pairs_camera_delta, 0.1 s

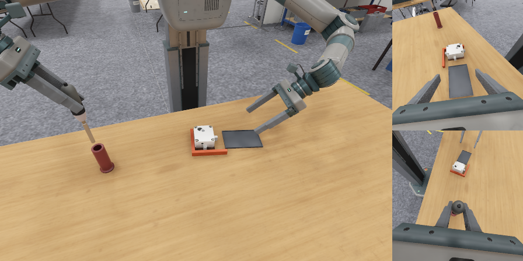R -307 -72 520, 48 51 71, 32 65 -69, 32. L 214 -42 749, -72 53 45, -5 -69 73, 110. Base. Camera 589, 0 -73 -69

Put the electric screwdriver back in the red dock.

R: position x=+0 y=+5 z=+5 rotation rx=-0.1 ry=-0.1 rz=+0.1 grip=-10 | L: position x=+0 y=+0 z=+0 | base forward=+0 left=+0 turn_left=+0.0
